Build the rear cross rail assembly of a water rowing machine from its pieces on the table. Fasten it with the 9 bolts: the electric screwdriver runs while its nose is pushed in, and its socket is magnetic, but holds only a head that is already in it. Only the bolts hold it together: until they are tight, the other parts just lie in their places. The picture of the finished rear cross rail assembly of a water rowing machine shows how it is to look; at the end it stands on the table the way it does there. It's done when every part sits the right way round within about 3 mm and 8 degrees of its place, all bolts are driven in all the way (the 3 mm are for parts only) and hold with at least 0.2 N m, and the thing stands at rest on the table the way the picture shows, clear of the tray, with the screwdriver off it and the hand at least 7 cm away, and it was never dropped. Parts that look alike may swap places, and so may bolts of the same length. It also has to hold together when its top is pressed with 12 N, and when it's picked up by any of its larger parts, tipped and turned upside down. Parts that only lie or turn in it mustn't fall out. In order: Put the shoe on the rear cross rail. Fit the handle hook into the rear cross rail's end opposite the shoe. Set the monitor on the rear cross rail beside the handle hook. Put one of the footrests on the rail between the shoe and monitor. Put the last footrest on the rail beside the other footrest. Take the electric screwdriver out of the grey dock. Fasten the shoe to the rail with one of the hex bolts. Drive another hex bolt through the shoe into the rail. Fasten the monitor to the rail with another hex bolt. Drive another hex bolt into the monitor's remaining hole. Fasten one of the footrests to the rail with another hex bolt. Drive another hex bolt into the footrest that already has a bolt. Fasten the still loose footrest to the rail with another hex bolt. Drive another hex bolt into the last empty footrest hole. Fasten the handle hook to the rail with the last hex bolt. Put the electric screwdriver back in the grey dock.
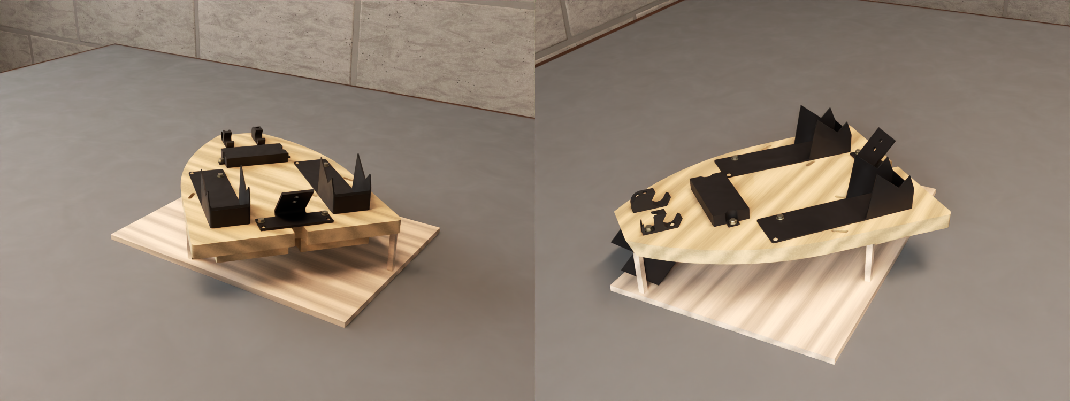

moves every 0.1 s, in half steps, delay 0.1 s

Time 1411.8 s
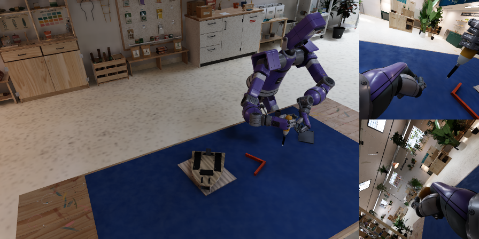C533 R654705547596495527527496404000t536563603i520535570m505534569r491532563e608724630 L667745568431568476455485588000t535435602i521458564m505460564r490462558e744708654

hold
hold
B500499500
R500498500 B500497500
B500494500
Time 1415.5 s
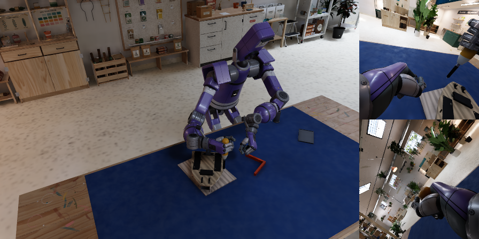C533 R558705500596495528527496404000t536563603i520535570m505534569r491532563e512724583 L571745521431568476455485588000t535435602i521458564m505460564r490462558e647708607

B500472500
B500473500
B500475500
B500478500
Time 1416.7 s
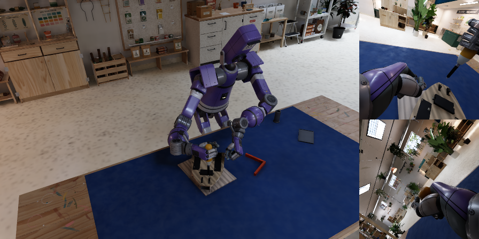C533 R539705491596495528527496404000t536563603i520536570m505534569r491532563e494724573 L552745512431568476455485588000t535435602i521458564m505460564r490462558e629708598

hold
hold
hold
hold
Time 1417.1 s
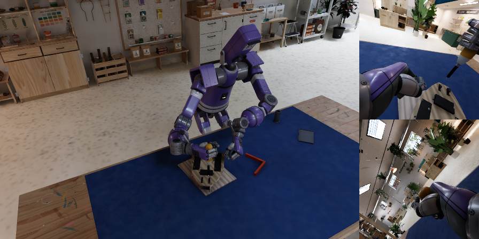C533 R540705491596495528527496404000t536563603i520536570m505534569r491532563e494724573 L552745512431568476455485588000t535435602i521458564m505460564r490462558e629708598

hold
Rm501510491
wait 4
Rm500510492
Rr499510491
hold
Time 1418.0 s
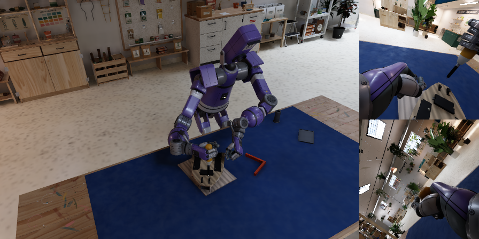C533 R540705491596495528527496404000t536563603i520536570m506534569r491532563e494724573 L552745512431568476455485588000t535435602i521458564m505460564r490462558e629708598

hold
Rm499510491
Ri501508487
hold
hold
Rr500509490
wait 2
Rm500510491
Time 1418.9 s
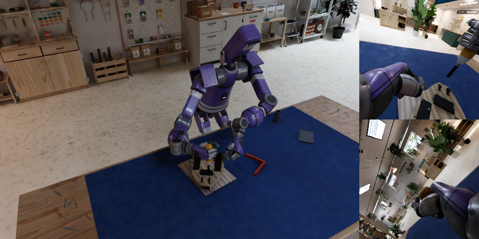C533 R540705491596495528527496404000t536563603i520536570m505534569r491532564e494724573 L552745512431568476455485588000t535435602i521458564m505460564r490462558e629708598

hold
hold
hold
Rr499509489
hold
hold
hold
Rm501510492
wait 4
Rm500510491
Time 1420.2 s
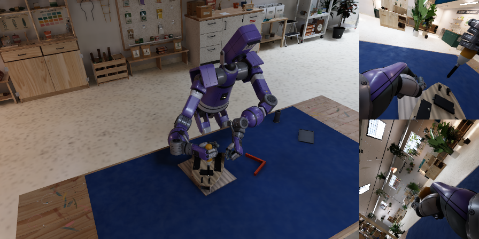C533 R540705491596495528527496404000t536563603i520536570m506534569r491532563e494724573 L552745512431568476455485588000t535435602i521458564m505460564r490462558e629708598

hold
hold
hold
Rm499510492
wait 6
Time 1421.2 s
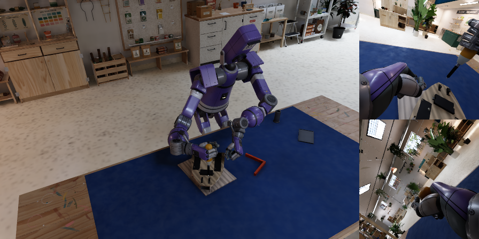C533 R540705491596495528527496404000t536563603i520535570m505534569r491532563e494724573 L552745512431568476455485588000t535435602i521458564m505460564r490462558e629708598

hold
hold
Rm500510491
hold
hold
hold
hold
Rr500509490
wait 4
Rm501510492
hold
Rr499509490
R503506503
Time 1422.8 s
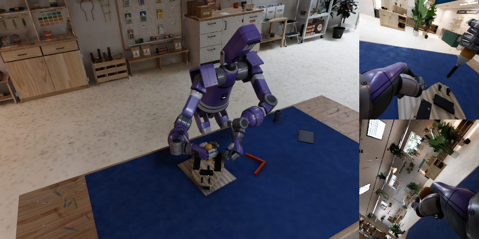C533 R540705491596495528527496404000t536563603i520536570m506534569r491532563e494724573 L552745512431568476455485588000t535435602i521458564m505460564r490462558e629708598

R508514507
R508524507
R503530503m500510492
R502536501
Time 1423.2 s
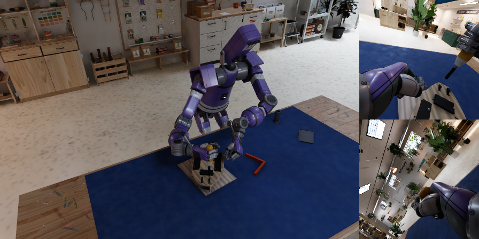C533 R541709492596495527527496404000t536563603i520536570m506534569r491532563e495726575 L552745512431568476455485588000t535435602i521458564m505460564r490462558e629708598

R502540501m499510491
R502534501
R499528502
R499516502i502508487
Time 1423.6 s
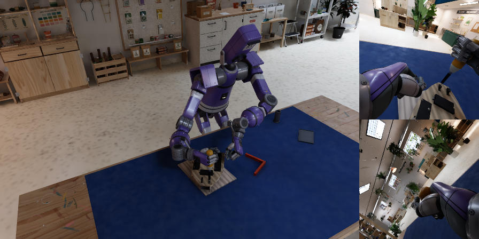C533 R541716492596494527527496404000t536563603i520535570m505534569r491532563e497728575 L552745512431568476455485588000t535435602i521458564m505460564r490462558e629708598

hold
hold
hold
Ri501508487
hold
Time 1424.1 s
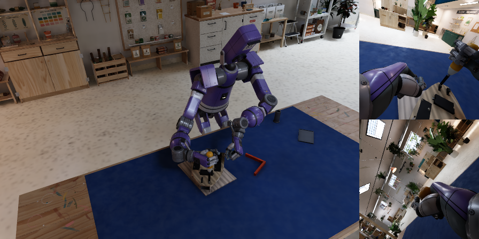C533 R541718492596495528527496404000t536563603i520535570m505534569r491532563e497728575 L552745512431568476455485588000t535435602i521458564m505460564r490462558e629708598

hold
hold
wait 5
R500502500
R500506500m500511492
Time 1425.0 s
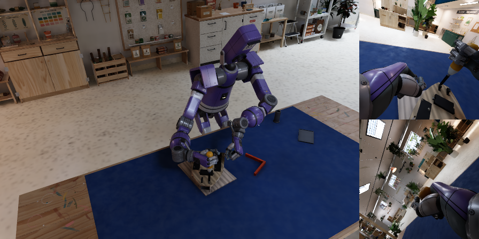C533 R541718492596495528527496404000t536563603i520535570m505534569r491532563e497728575 L552745512431568476455485588000t535435602i521458564m505460564r490462558e629708598

R500508500
R499510502
R499510502
R500498500
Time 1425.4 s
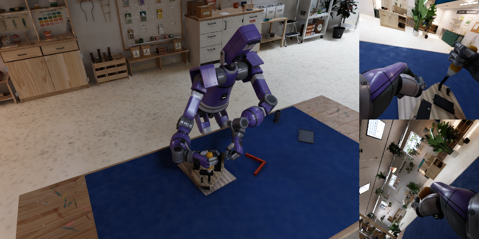C533 R541719492596495528527495404000t536563603i520536570m505535570r491532564e497728575 L552745512431568476455486588000t535435602i521458564m505460564r490462558e629708598

hold
hold
hold
hold
hold
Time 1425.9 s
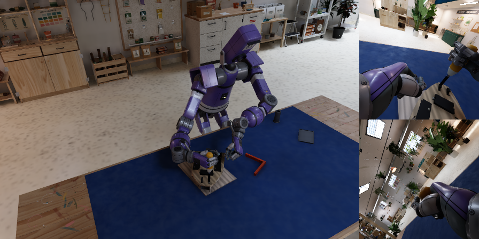C533 R541719492596495528527496404000t536563603i520536570m505535570r491532564e497728575 L552745512431568476455485588000t535435602i521458564m505460564r490462558e629708598

Rm500510491
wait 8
R500500500
R501502503
R501502503i501508487
hold
R499500502
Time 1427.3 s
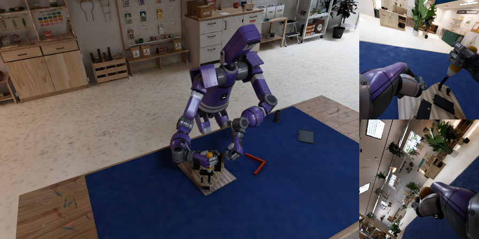C533 R541719492596495528527496404000t536563603i520535570m505534569r491532564e497728575 L552745512431568476455485588000t535435602i521458564m505460564r490462558e629708598

hold
R501502503
hold
hold
R500500500
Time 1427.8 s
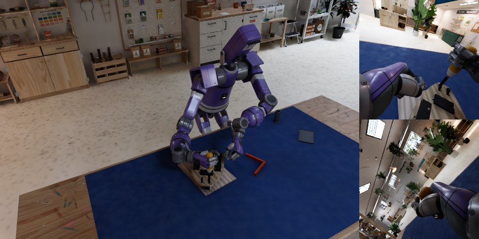C533 R541720492596495528527495404000t536563603i520535570m505534569r491532564e497729576 L552745512431568476455485588000t535435602i521458564m505460564r490462558e629708598

R499500497
R499500497
R500500500
hold
R500500500
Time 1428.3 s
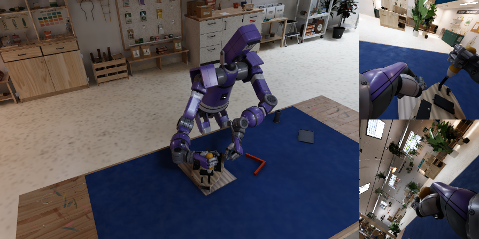C533 R541720492596495528527496404000t536563603i520535570m505534569r491532564e497728575 L552745512431568476455485588000t535435602i521458564m505460564r490462558e629708598

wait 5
R500504500
R500506500
R500508500
R500508500
R500508500
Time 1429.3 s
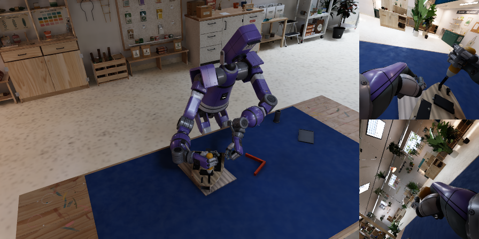C533 R541721492596495528527495404000t536563603i520536570m506534569r491532564e497728575 L552745512431568476455486588000t535435602i521458564m505460564r490462558e629708598

R500508500
R500508500502500501500
R500510500
hold
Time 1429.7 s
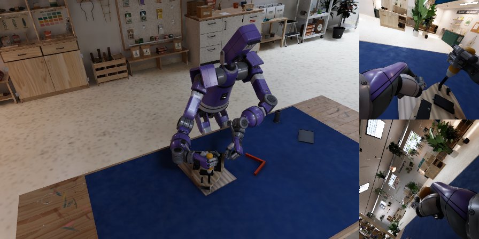C533 R541721492596496527527496404000t536563603i520535570m506534569r491532564e497728575 L552745512431568476455485588000t535435602i521458564m505460564r490462558e629708598

hold
hold
hold
R498510499
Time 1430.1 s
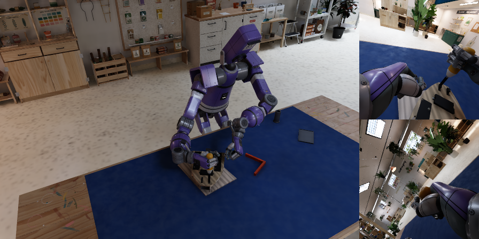C533 R541721492596496528527495404000t536563603i520536570m506534569r491532564e497728575 L552745512431568476455485588000t535435602i521458564m505460564r490462558e629708598

hold
hold
hold
hold
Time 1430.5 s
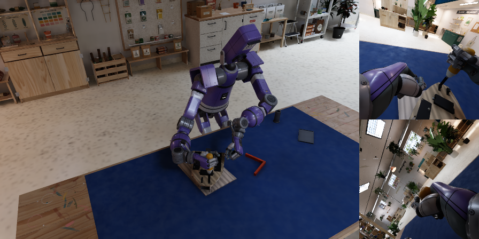C533 R541721492596496528527495404000t536563603i520535570m506534569r491532564e497728575 L552745512431568476455486588000t535435602i521458564m505460564r490462558e629708598

R500510500
hold
hold
Ri500508487
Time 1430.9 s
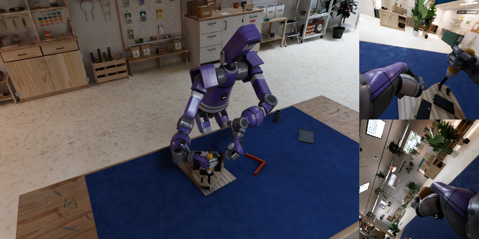C533 R541722492596496528527495404000t536563603i520535570m506534569r491532564e498729575 L552745512431568476455486588000t535435602i521458564m505460564r490462558e629708598

hold
R498510499
hold
hold
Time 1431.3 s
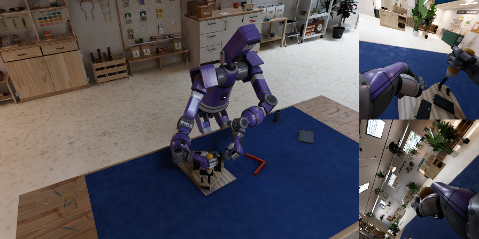C533 R541722492596496528527495404000t536563603i519535570m506534569r491532564e497729575 L552745512431568476455486588000t535435602i521458564m505460564r490462558e629708598

hold
Ri501508487
hold
hold
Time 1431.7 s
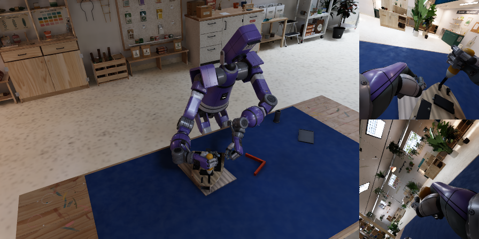C533 R541722492596496528527495404000t536563603i519535570m506534569r491532564e498729575 L552745512431568476455486588000t535435602i521458564m505460564r490462558e629708598

R501510498
hold
hold
R498510499
